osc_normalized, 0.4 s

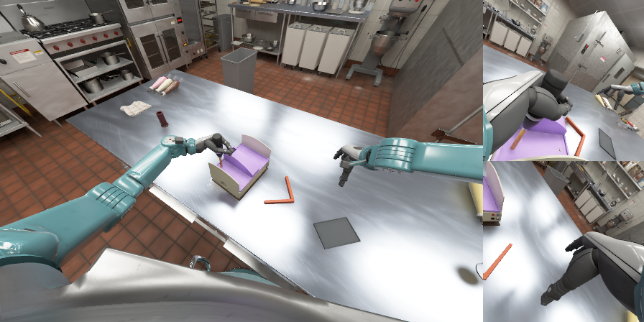R 517 -259 210, 0 0 -100, 100 0 0, 71, tips 15 -12 123, 15 106 124, 7 43 74. L 523 139 213, -28 -93 -23, -95 30 -6, 0, tips 15 -44 122, 21 -47 124, 5 -39 121. Base. Head 11 51. Camera 118 15 675, 62 12 -78, 20 -98 0

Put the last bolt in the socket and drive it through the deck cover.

[0.000, 0.000, 0.000, 0.000, 0.000, 0.000, -0.49, 0.000, 0.000, 0.000, 0.000, 0.000, 0.000, 0.000, 0.000, 0.000, -0.006, 0.000, -0.005, -0.001, -0.003, -0.012, 1.00, 0.000, 0.000, 0.000, 0.000, 0.000, 0.000, 0.000, 0.000, 0.000, 0.000, 0.000, 0.000, 0.000, 0.000]
